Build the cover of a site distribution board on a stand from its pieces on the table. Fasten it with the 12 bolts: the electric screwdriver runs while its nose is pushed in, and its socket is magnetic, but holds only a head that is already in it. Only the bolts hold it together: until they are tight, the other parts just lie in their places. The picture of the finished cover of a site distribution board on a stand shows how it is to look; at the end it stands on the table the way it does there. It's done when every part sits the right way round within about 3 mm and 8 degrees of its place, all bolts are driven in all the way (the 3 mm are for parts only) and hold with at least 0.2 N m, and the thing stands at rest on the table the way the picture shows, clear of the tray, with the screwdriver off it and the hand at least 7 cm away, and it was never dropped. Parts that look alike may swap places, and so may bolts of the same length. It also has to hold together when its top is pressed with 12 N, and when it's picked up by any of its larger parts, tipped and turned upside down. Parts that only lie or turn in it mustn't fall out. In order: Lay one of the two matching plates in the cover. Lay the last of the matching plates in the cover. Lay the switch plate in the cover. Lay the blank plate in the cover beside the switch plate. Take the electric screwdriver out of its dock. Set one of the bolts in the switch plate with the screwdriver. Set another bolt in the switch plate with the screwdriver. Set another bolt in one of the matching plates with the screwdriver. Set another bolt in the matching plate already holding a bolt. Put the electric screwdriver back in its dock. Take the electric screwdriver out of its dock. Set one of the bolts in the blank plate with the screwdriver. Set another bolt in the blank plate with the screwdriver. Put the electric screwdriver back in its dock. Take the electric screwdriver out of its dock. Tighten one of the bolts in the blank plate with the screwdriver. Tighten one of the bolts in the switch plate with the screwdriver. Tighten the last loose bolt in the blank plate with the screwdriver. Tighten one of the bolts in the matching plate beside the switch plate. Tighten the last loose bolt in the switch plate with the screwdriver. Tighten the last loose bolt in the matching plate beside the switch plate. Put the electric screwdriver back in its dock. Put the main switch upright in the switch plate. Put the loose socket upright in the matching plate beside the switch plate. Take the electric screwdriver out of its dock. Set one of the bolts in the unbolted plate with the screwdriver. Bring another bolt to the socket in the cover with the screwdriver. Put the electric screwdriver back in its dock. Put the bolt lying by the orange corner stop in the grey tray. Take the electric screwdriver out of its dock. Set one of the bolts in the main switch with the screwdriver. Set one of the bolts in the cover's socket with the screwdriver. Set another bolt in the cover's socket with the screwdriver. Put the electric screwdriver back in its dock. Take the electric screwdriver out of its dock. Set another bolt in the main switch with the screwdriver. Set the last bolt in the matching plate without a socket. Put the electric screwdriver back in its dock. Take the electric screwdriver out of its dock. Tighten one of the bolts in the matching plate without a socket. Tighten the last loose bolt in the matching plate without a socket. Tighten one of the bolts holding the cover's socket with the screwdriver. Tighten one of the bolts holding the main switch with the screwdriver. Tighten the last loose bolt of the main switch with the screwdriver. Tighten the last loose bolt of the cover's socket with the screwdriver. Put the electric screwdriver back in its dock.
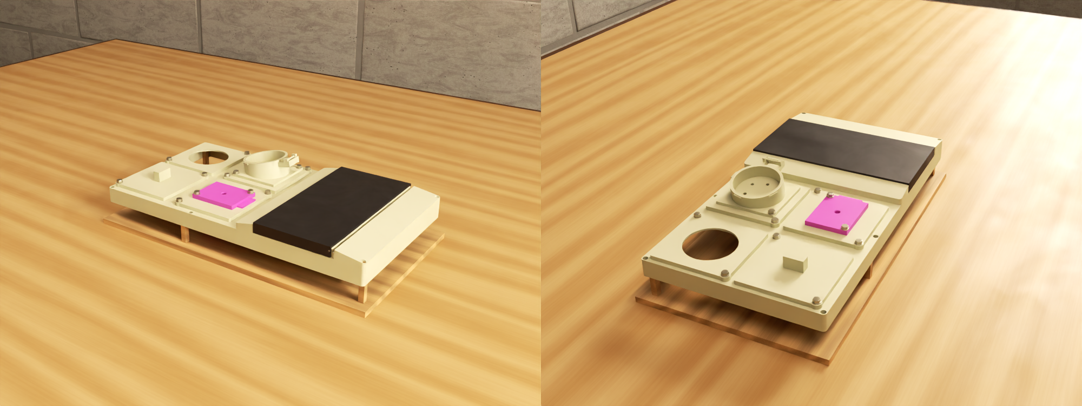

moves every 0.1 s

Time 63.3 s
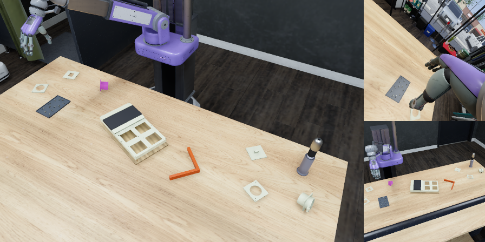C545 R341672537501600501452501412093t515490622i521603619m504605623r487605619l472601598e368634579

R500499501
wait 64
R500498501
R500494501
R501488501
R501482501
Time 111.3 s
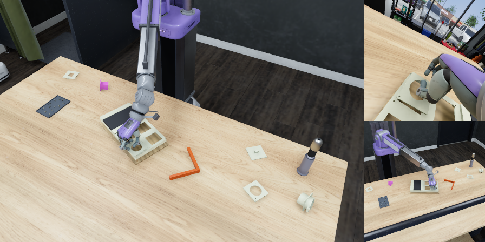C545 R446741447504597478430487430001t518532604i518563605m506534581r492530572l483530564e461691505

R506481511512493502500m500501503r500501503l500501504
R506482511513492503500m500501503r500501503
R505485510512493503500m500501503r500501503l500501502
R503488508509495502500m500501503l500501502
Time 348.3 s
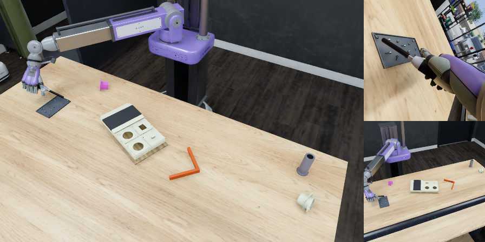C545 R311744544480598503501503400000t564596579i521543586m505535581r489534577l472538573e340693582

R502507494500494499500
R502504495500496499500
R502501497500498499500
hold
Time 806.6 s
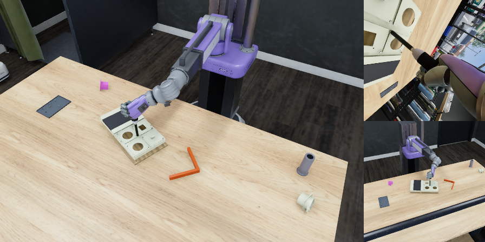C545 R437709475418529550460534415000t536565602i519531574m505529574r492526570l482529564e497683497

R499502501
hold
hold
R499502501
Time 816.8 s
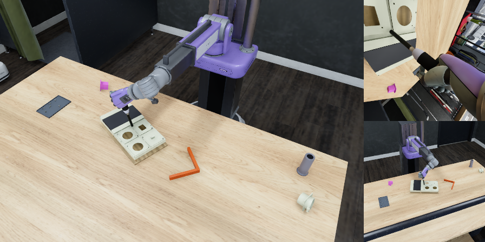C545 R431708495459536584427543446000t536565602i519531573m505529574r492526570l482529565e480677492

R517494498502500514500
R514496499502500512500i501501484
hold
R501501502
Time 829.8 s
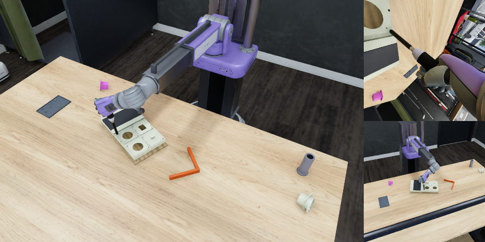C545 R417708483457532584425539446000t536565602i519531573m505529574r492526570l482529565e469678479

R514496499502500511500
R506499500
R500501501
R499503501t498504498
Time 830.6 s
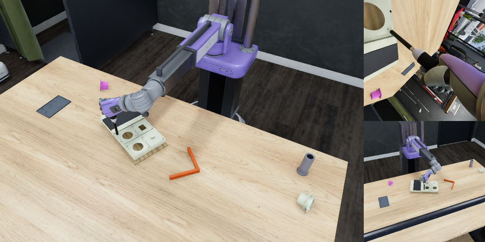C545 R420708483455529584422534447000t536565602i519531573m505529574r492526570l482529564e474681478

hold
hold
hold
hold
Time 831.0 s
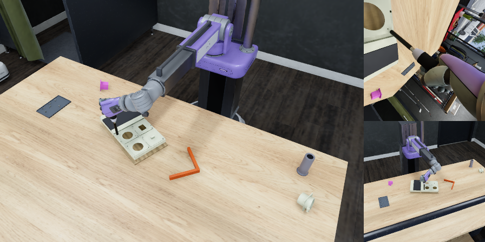C545 R420708483455529584422534447000t536565602i519531573m505529574r492526570l482529564e474681478

Rt497503498l503500497
hold
R499502502
R499503502
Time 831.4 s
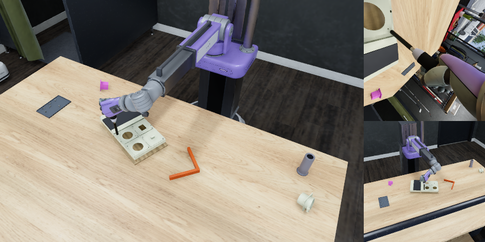C545 R420708483455529584422534447000t536565601i519531573m505529574r492526570l482529564e474682478

hold
R499502501
hold
R499502502t498503499i501500485
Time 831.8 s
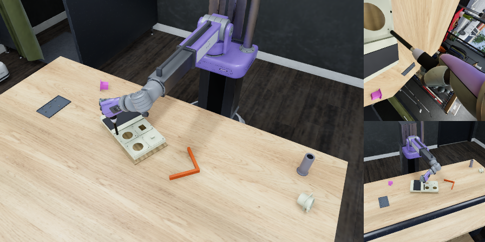C545 R420708483455529584423534447000t536565601i519531573m505529574r492526570l482529564e474682478

hold
hold
R499502501
hold
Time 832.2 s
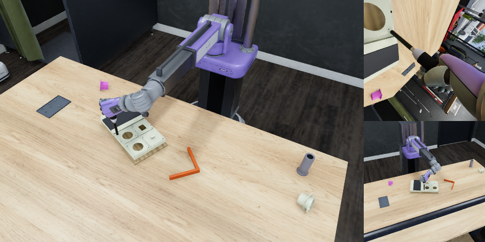C545 R420708483455529584423534447000t536565602i519531573m505529574r492526570l482529564e474682478

R499502501
hold
R499502501
hold
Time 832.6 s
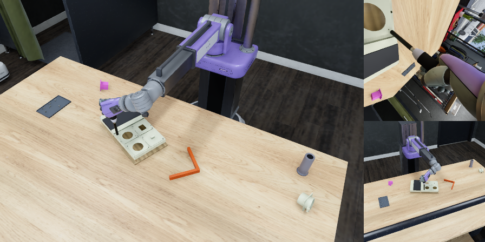C545 R420709483455529584423534447000t536565602i519531573m505529574r492526570l482529564e474682478

R499502501l503501497
Rt499504498
hold
hold
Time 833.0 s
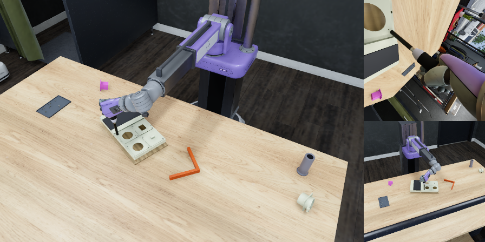C545 R420709483455529584423534447000t536565602i519531573m505529574r492526570l482529564e474682478

hold
hold
hold
hold
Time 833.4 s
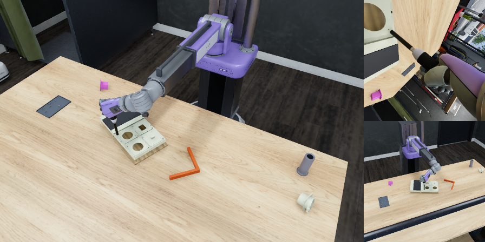C545 R420709483455529584423534447000t536565602i519531574m505529574r492526570l482529564e474682478

hold
R500499501
R500497500
hold
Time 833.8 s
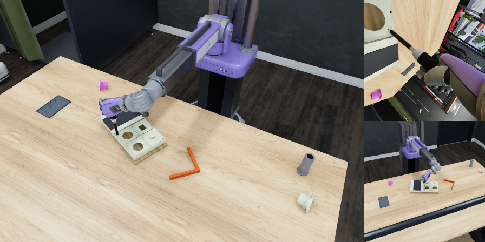C545 R420708482455529584423534447000t536565602i519532574m505529574r492526570l482529564e474682478

hold
hold
Rt498504497
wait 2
R500500500
hold
R500499500
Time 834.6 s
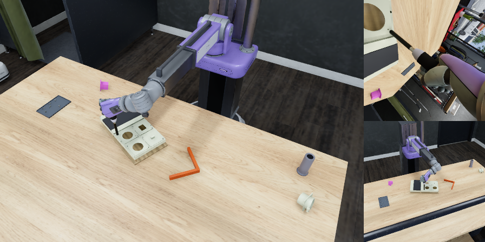C545 R420708482455528585422535447000t536566601i519531574m505529574r492526570l482529564e474682478

R504498499501500504500t498503499
R510496497503500508500
R516496496504500512500
R519497495505500515500
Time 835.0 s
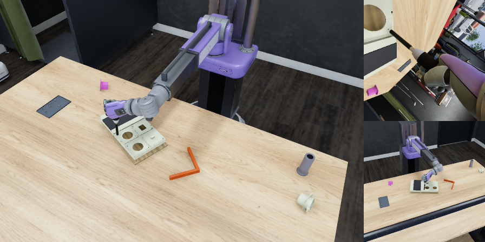C545 R424707481451518586419527448000t536565602i519532574m505529574r492526570l482529564e480686476

R520499495505500516500
R521500495505500516500
R518501495505500513500
R514501496504501511500
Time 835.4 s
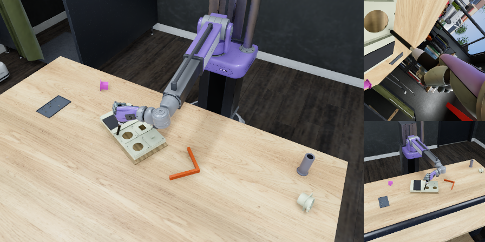C545 R432706478449502586415513449000t536565602i519532574m505529574r492526570l482529564e490695473

R508501498503501507500
R503500500i500499484
R500498501
R499497502500500500500
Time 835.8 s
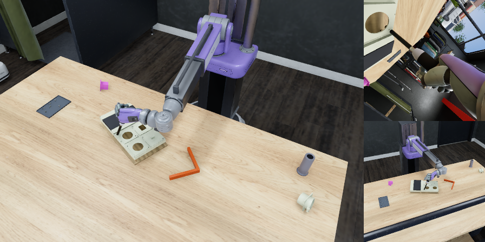C545 R434706477450498586414510450000t536565602i519531574m505529574r492526570l482529564e492699472

R499497502
hold
Rl503500497
hold
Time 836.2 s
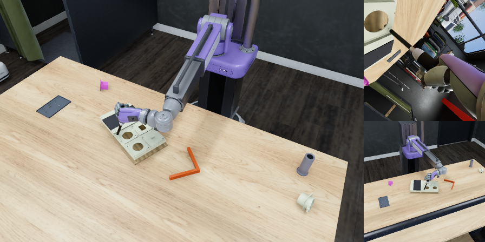C545 R434706478449498586414510450000t536565602i519531574m505529574r492526570l482529565e492698472

hold
hold
hold
Ri501500484
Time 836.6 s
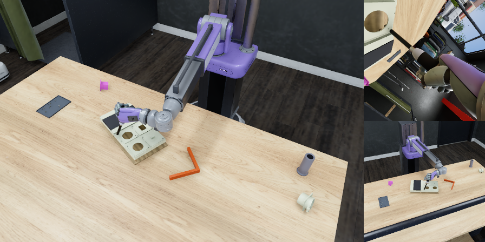C545 R434706478449498586414510450000t536565602i519531574m505529574r492526570l482529564e492698472

hold
hold
hold
hold
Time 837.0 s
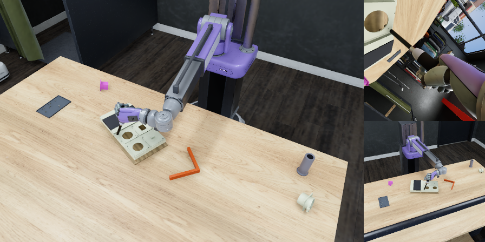C545 R434706478449498586414510450000t536565602i519531574m505529574r492526570l482529565e492698472

hold
hold
Rl503501497
hold
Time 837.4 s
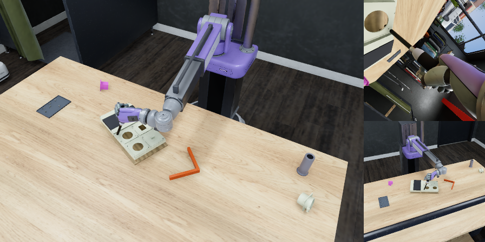C545 R434706478449498586414510450000t536565602i519531574m505529574r492526570l482529565e492698472

hold
hold
hold
hold
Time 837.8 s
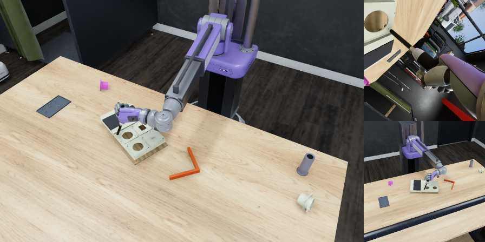C545 R434706478449498586414510450000t536565602i519531574m505529574r492526570l482529565e492698472

hold
hold
hold
hold
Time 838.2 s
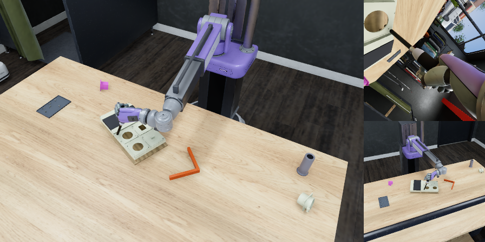C545 R434706478449498586414510450000t536565602i519531574m505529574r492526570l482529565e492698472

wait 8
Rt497503499
hold
hold
hold
R500497501t498503498i500501485
R501495501
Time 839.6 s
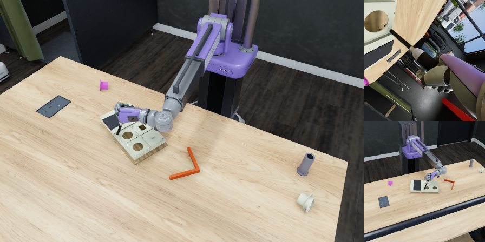C545 R434705478449498586414510450000t536565602i519531574m505529574r492526570l482529564e492698472

R501493501
R499490501499500497500
R497486502498500494500
R493482504496500491500
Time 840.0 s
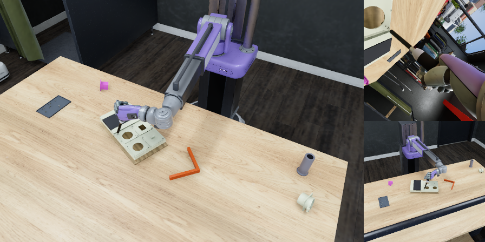C545 R434702478449500586414513450000t536565602i519531574m505529574r492526570l482529564e491693472

R490481506495500488500
R487481506494500486500
R487481504494499485500i501500484
R492482499495498486500
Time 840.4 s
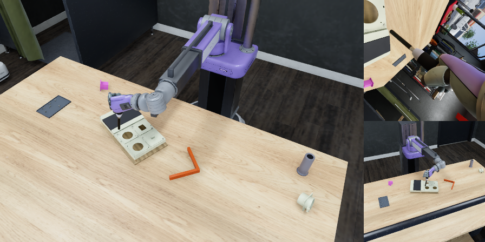C545 R429695479451516586418526448000t536565602i519531574m505529574r492526570l482529564e485678474

R501484493496496488500
R511487485497494491500
R521489478497491494500
R531492471498489497500
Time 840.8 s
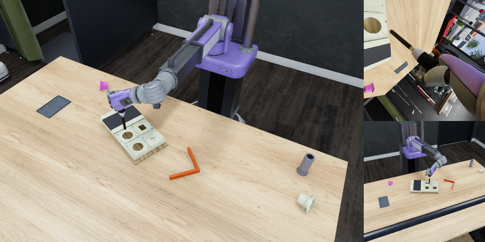C545 R433690472446527580428534440000t536565602i519531574m505529574r492526570l482529564e488667473

R537493468499489498500
R541493465500488499500
R542493467499488499500
R543493469499488499500
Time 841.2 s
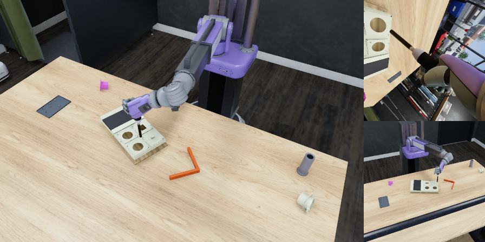C545 R449688457434528570440535429000t536565602i519531574m505529574r492526570l482529564e504664467

R544493472499488500500l503501497
R545494473500488500500
R546496475500488499500i501501484
R546497475500488499500
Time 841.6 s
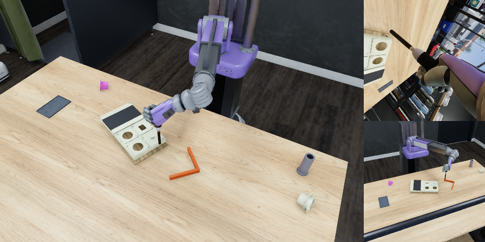C545 R468686444422528557453536419000t536565602i519531574m505529574r492526570l482529564e522663463

R546498477499489499500
R546499477499489499500t499503498
R547500478499488499500
R547500481500488499500
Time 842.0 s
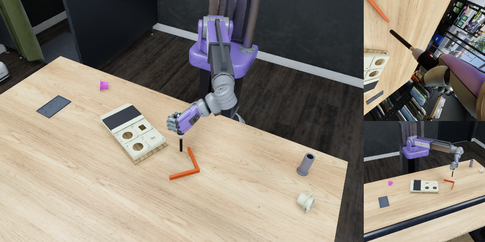C545 R488686433414528543468536412000t536565601i519531574m505529574r492526570l482529564e540663461

R548499483500489499500
R549499484499489499500
R550498485499488499500
R551497488500488500500
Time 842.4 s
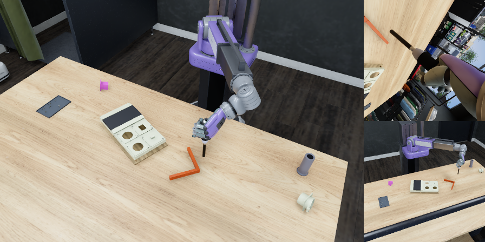C545 R509686425408528527484536408000t536565601i519531573m505529574r492526570l482529564e557663461

R550497490500489500500
R551498492499489499500
R552498493499489499500
R553498494500489499500
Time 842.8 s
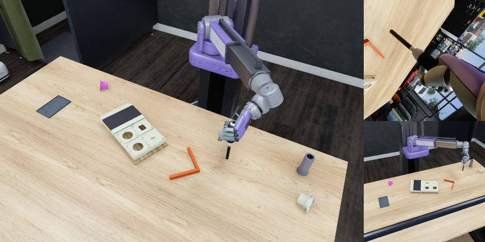C545 R532686420405528512499535406000t536565601i519531573m505529574r492526570l482529564e574662464

R554498495500489499500t498503499
R554498496500489499500
R552499498499489500500
R551499500499489500500
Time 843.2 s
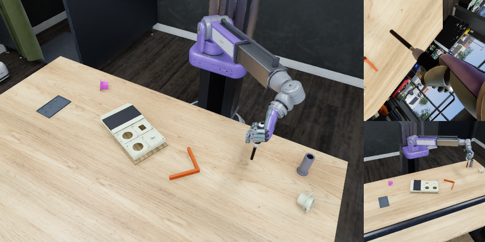C545 R555686417404528496514535408000t536565602i519531573m505529574r492526570l482529564e591663468

R551498501500489499500
R551498502500489499500
R551499503500489499500
R552499505500489499500
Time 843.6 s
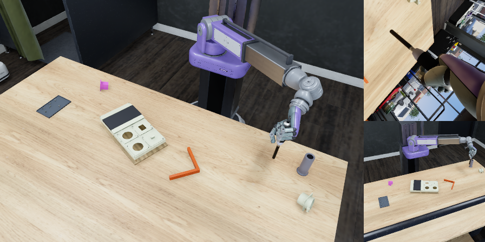C545 R577686417406528480529535411000t536565602i519531573m505529574r492526570l482529564e606663473

R552498508499490499500
R552498511499490500500
R551498512500489500500
R550499511500489499500
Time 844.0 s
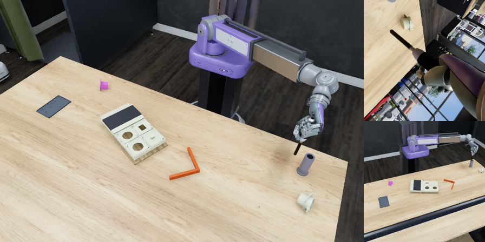C545 R600686420410527466542535416000t536565602i519531573m505529574r492526570l482529564e620663481

R547500509500491499500
R542502507500493499500
R536504504500494499500
R527505502500496499500
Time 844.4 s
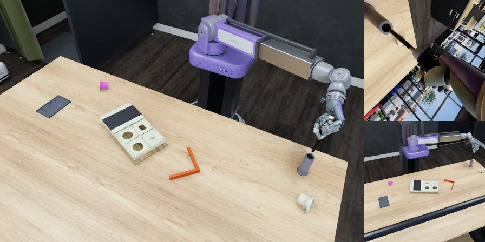C545 R619687422415527456552534422000t536565602i519531573m505529574r492526570l482529564e633664486

R517505501
R509504501
R502502500
hold
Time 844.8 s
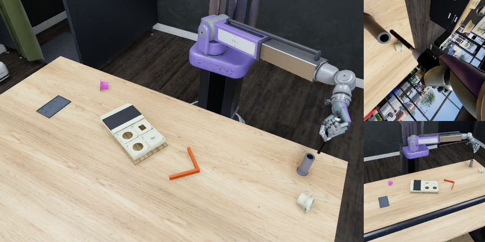C545 R624690422415527455553534422000t536565602i519531573m505529574r492526570l482529564e637666486

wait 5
Rt497503498
Ri501501485
hold
hold
hold
R497499501
R491500500
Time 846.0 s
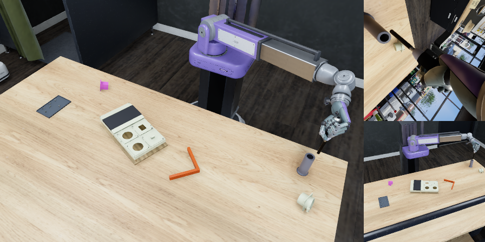C545 R624690422415528455553534422000t536566601i519532574m505529574r492526570l482529564e636666486

R485502499
R483506498
R486512498t498502499
R492518500
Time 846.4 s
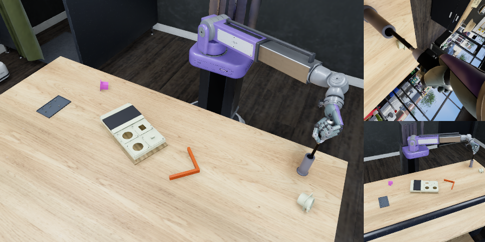C545 R618693421415528455553534422000t536566601i519532574m505529574r492526570l482529564e631669485

R497522501
R499526501
R499528501
R500529501
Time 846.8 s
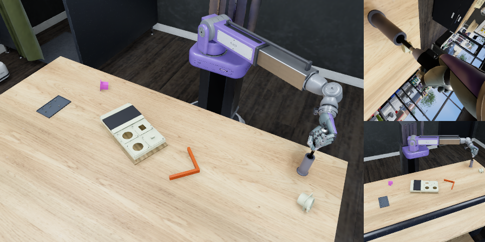C545 R617704421415527455553534422000t536565601i519532574m505529574r492526570l482529564e630679485

R500526501
R500518501
R499510501
R499504501
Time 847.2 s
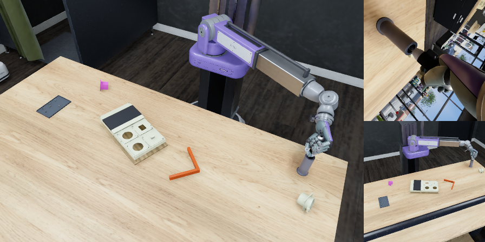C545 R617713421415527455553534422000t536565601i519532574m505529574r492526570l482529564e630687485

R499500501
Rt499503499
hold
hold
R499501500
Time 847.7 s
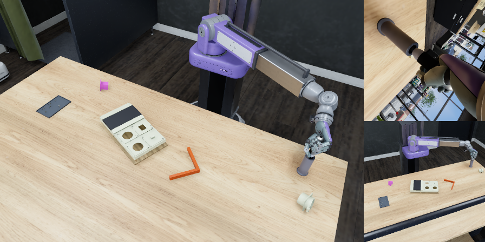C545 R617714421415528455553534422000t536565602i519532574m505529574r492526570l482529564e630687485

R499503500i500500484
R499504500
R500503501
R500503501
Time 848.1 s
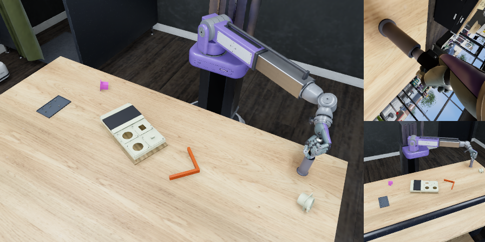C545 R617716421415527455553534422000t536565602i519531573m505529574r492526570l482529564e630689485

R499503501
R499503501
R499502501
R499503501
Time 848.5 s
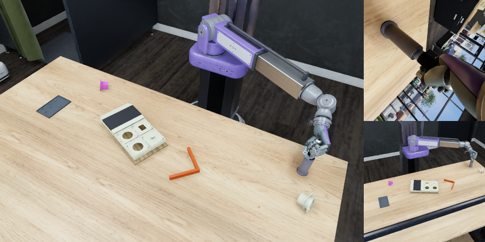C545 R617718421415528455553534422000t536565602i519531573m505529574r492526570l482529564e630690485

R499503501
R499499501
R499498500
Rt498503498
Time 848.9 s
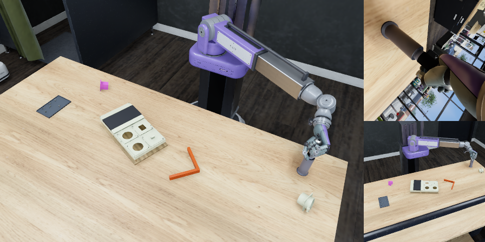C545 R617718421415528455553534422000t536565602i519531573m505529574r492526570l482529564e630690485

hold
Ri501501485
hold
Rt498500500i501500500l501500500
Rt499497503i500500506m500501501r499500499
R499499500t499484512i501508527m500503512r499500506l500500502
Rt492459521i503540545m500528540r497515535l499503516
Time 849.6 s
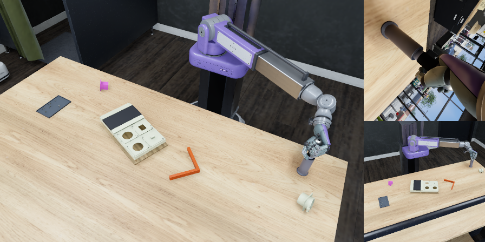C545 R617718421415528455553534422000t537559606i519532583m505530578r492526572l481529566e630691485

Rt487441518i503562539m499556546r495546550l493528536
R499499501t485449508i501561515m499563532r499568539l490559533
Rt486464499i499534499m499542510r499559515l493565514
Rt490482497i499515496r499531501l496541499
